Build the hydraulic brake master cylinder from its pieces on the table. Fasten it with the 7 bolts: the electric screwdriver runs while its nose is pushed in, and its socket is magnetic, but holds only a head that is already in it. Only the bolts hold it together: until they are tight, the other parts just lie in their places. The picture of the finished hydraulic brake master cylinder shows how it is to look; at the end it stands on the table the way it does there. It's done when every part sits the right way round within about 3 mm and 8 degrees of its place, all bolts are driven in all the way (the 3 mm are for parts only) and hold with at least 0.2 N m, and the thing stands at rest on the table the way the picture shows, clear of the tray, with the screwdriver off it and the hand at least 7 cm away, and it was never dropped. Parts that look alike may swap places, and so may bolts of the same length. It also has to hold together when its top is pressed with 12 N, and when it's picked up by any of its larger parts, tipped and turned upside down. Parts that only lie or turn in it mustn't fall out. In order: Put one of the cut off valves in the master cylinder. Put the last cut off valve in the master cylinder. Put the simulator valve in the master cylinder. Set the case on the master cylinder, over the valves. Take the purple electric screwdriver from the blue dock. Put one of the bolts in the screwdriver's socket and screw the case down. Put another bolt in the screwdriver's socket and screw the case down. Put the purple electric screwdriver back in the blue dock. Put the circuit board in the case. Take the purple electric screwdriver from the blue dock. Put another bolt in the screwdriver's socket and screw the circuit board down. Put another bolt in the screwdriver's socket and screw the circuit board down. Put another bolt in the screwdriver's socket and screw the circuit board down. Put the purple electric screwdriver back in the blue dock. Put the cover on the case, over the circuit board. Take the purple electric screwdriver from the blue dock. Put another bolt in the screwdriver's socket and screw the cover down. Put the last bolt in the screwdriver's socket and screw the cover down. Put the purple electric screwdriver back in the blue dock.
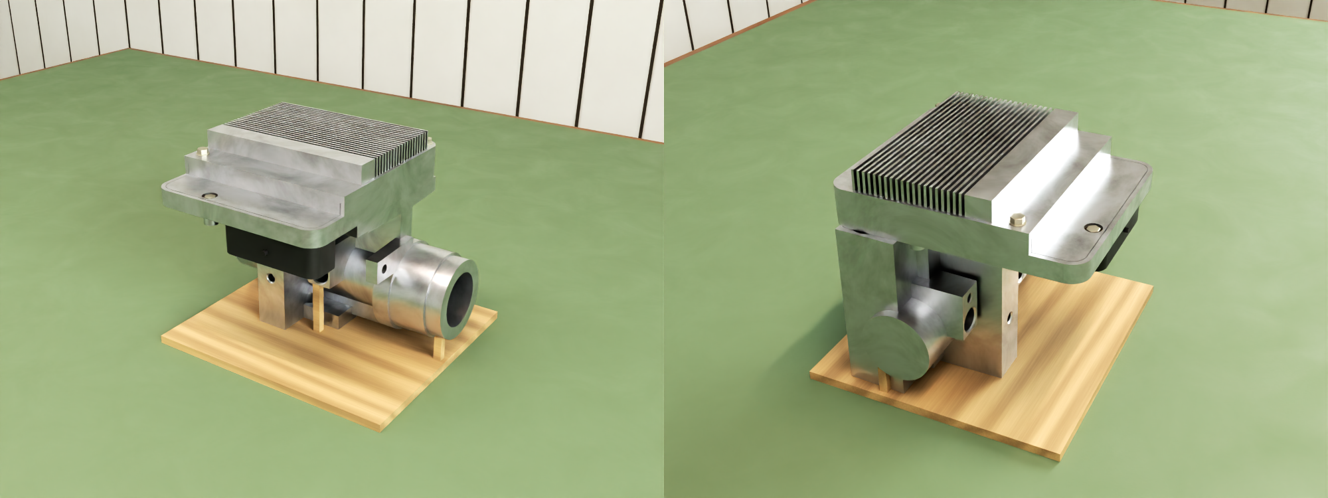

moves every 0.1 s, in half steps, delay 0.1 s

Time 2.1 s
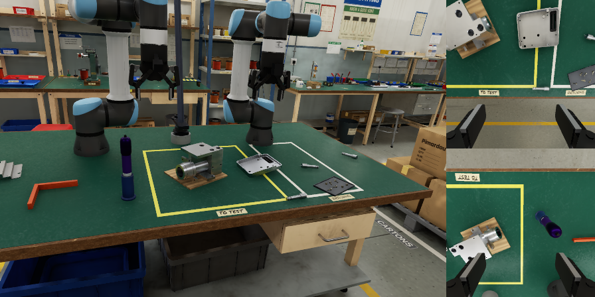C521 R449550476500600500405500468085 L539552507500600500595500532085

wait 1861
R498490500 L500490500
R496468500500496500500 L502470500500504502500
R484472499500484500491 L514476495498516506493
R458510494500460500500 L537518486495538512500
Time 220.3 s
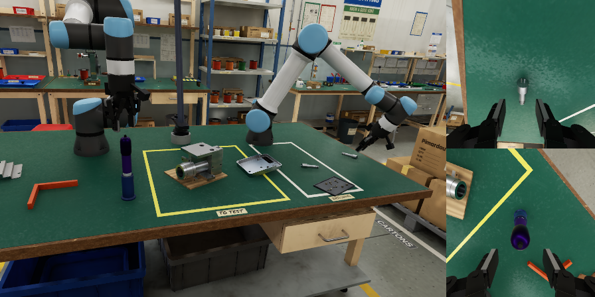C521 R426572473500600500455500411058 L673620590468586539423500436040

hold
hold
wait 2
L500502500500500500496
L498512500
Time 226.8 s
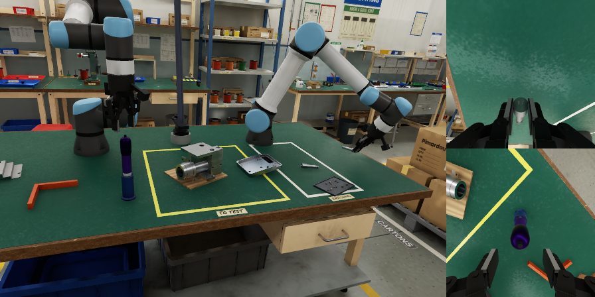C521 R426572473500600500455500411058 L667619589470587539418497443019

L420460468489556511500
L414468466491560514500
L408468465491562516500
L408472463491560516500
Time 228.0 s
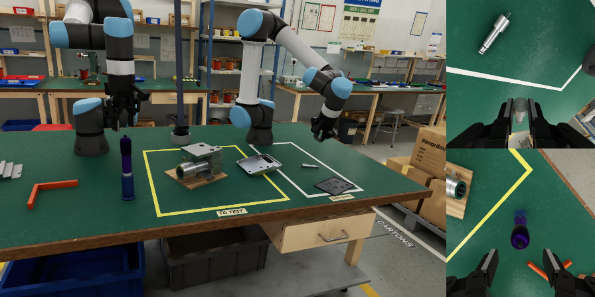C521 R426572473500600500455500411058 L609602567502587550436463567019

L410480465507558520500
L408480463509560522500
L410480463511558523500
L408478463515558523500
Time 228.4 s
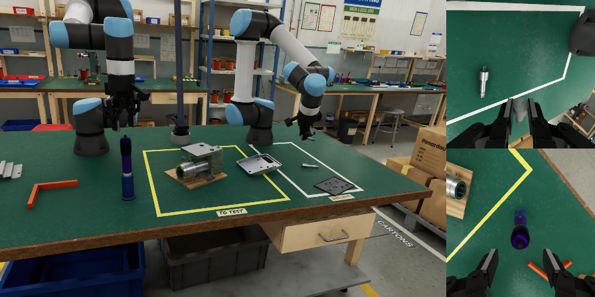C521 R426572473500600500455500411058 L589597559513585552479451585019

L410480465517556523500
L410482465519556523500
L412482465519556523500
L412482465521556525500
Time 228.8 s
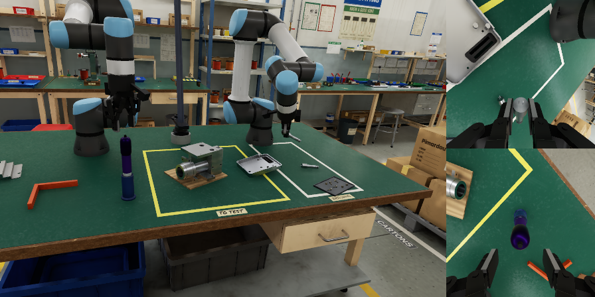C521 R426572473500600500455500411058 L569593551523581554525441577019

L412480463523554525500
L412480463525552525500
L410480463525552525500
L410482463527552525500
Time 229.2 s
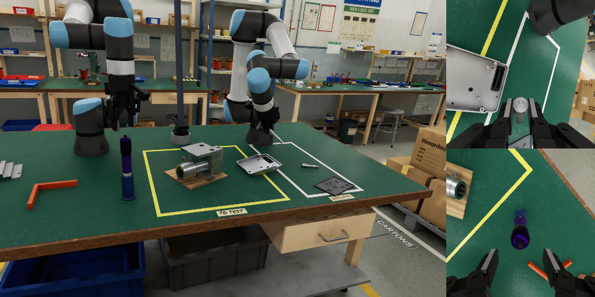C521 R426572473500600500455500411058 L549589544532576556563439548019

L410482461529552525500
L412482461531550524500
L410480461533548524500
L410482461535546524500
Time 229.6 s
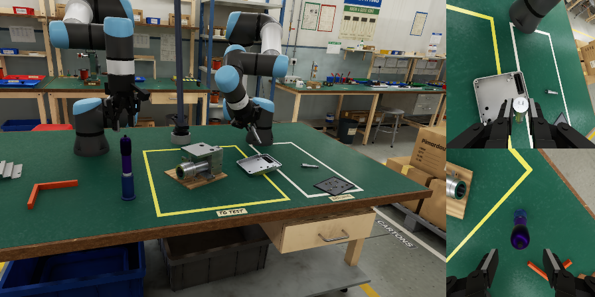C521 R426572473500600500455500411058 L529584535541571557585447504019

L414484464535544524500
L420488466533540524500
L422488466533538522500
L428492468533536520500
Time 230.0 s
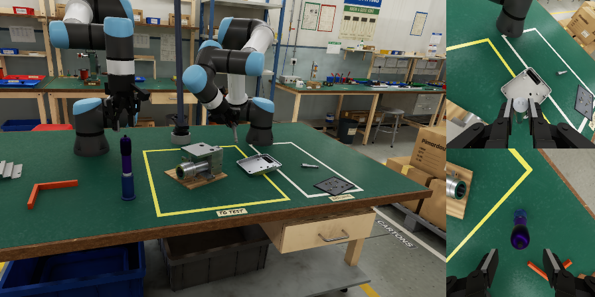C521 R426572473500600500455500411058 L510580528549565559587467464019

L429496470533534520500
L437504473529530517500
L445512475527524515500
L469526484518514509500
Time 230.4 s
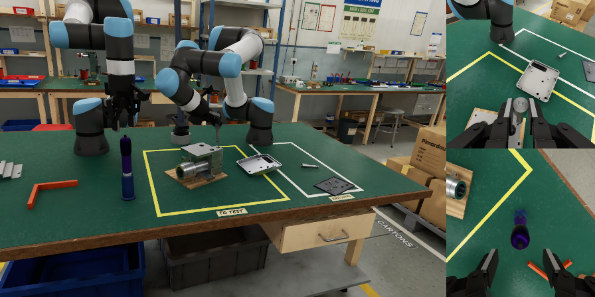C521 R426572473500600500455500411058 L495580522555559559577491437019

L490536492
L500526496
hold
hold
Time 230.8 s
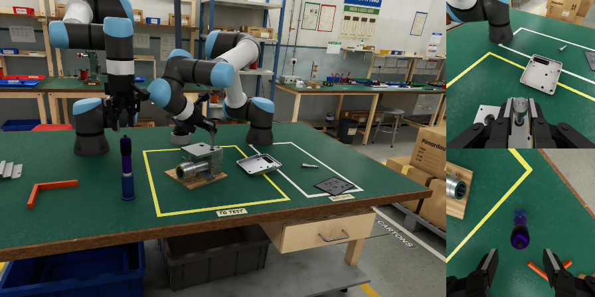C521 R426572473500600500455500411058 L492585520556557560575496434019

hold
hold
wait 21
L500504502
L500514504
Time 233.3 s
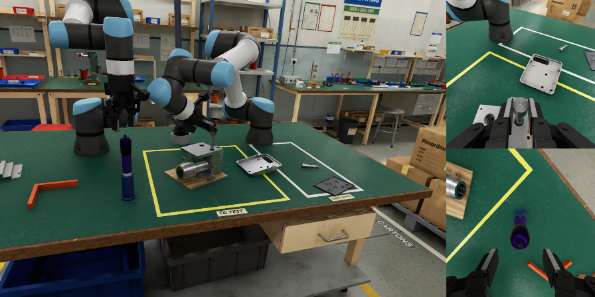C521 R426572473500600500455500411058 L493585520556557560575496434019

L500520504
L498520502
L498520500
L500522500
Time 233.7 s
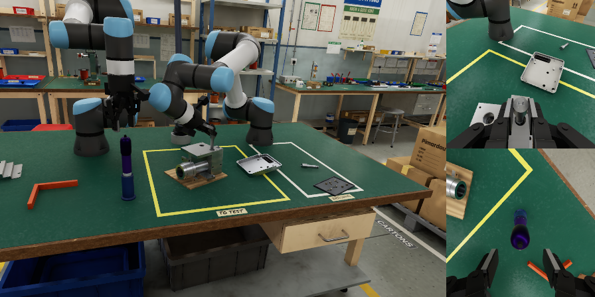C521 R426572473500600500455500411058 L492589521556557560575496434019

L502518502
hold
L500500500
hold
hold
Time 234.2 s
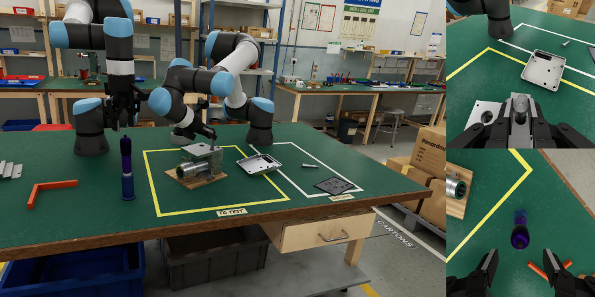C521 R426572473500600500455500411058 L493592521556557560575496434019

hold
L500500498
L500502498
L500502498
L500502498
hold
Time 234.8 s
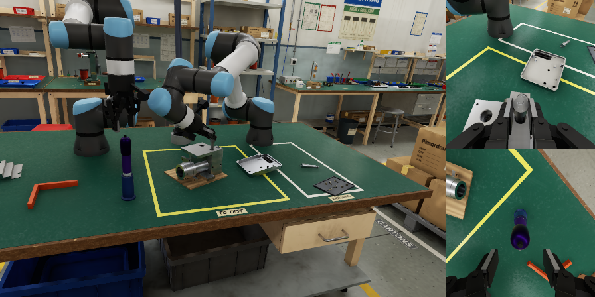C521 R426572473500600500455500411058 L493593521556557560575496434019

hold
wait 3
L500502500
L500506500
L500510502
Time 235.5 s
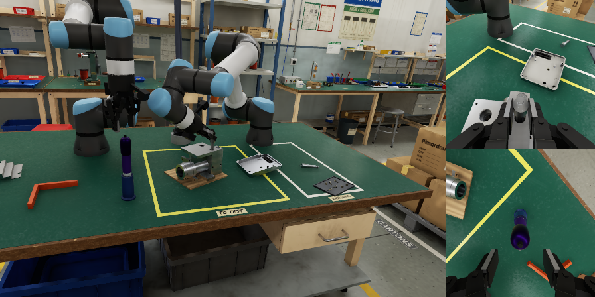C521 R426572473500600500455500411058 L493593521556557560575496434019

L500510502
L500508500
L500502500
hold
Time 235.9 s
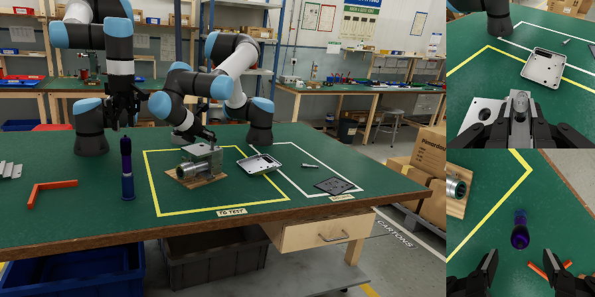C521 R426572473500600500455500411058 L493595521556557560575496434019

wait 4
L500502500
L500506498
L502510498
L502510498
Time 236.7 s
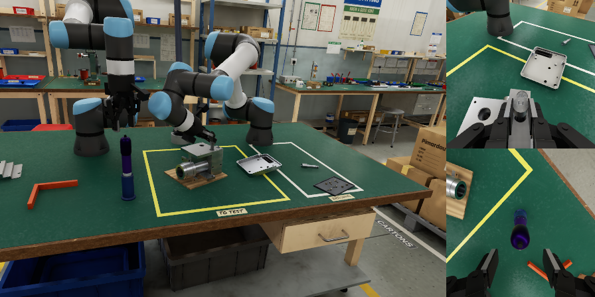C521 R426572473500600500455500411058 L493596521556557560575496434019

L502510500
L500510502
L500510502
L498508500
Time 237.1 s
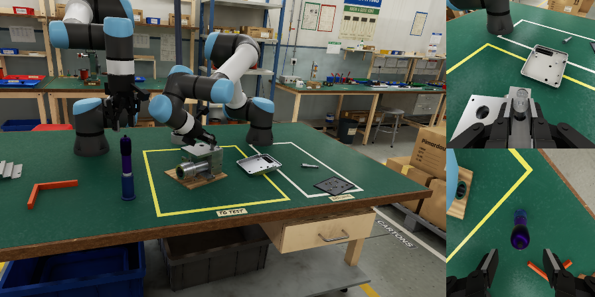C521 R426572473500600500455500411058 L493598521555557560575496434019

L498506500
L498506500
L500504498
L500506498
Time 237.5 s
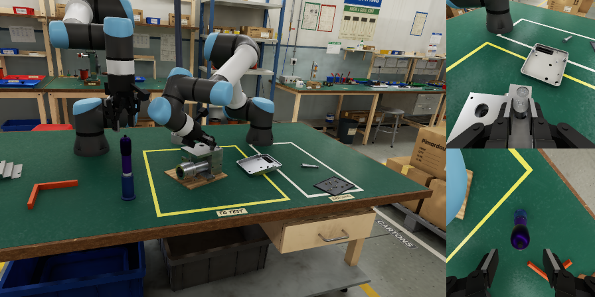C521 R426572473500600500455500411058 L493599521556557560575496434019

L502508498
L502506500
L502504500
L502506502
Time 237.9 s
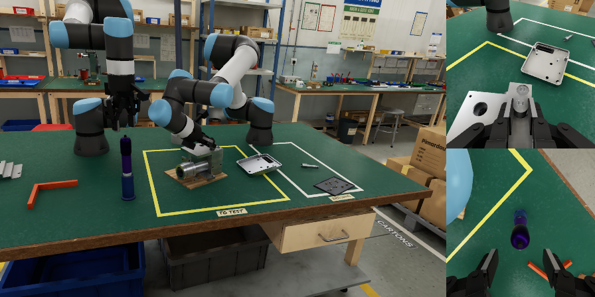C521 R426572473500600500455500411058 L493601521555557561575497434019

L500508502
hold
L498510502
L498510500
L500508500
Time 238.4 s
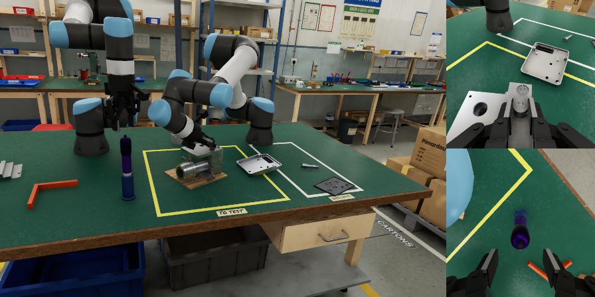C521 R426572473500600500455500411058 L493601521556557560575496434019

L500506498
L502504500
hold
hold
